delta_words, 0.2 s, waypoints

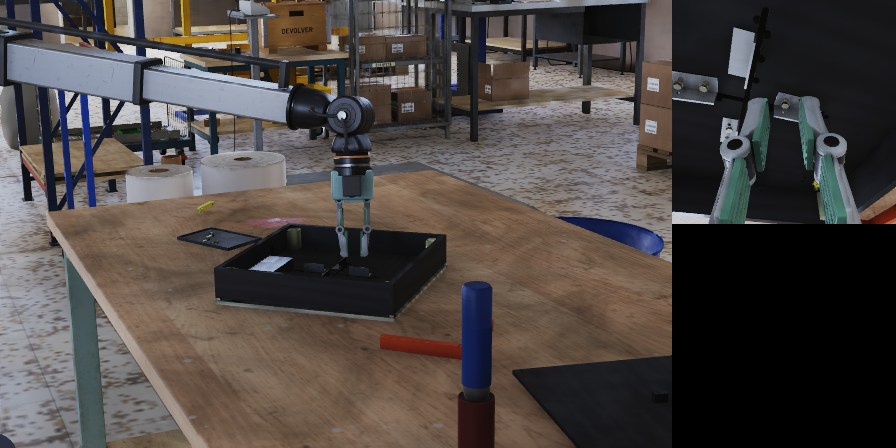R 19 520 1873, 0 98 -17, 100 -1 -4, 21. Base. Camera 583, -1 25 97, 100 2 0

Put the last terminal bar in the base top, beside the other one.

R left 12 up 24 away 22 ccw 9 open 4 B500501500
